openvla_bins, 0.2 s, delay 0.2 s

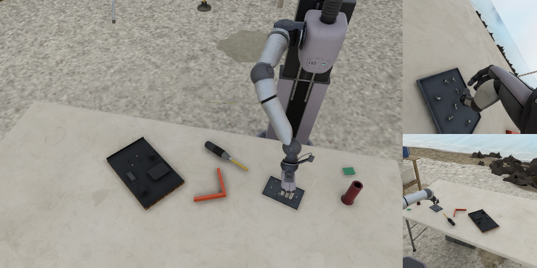R 339 238 1233, 1 65 76, -14 75 -65, 2, tips 14 28 91, 15 50 92, 5 36 63, -8 34 56. Base. Camera 1125, -1 -65 -76

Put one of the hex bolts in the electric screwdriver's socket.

128 129 129 128 127 127 7 128 128 128 128 128 128 128 128 128 128 128 128 128 128 128
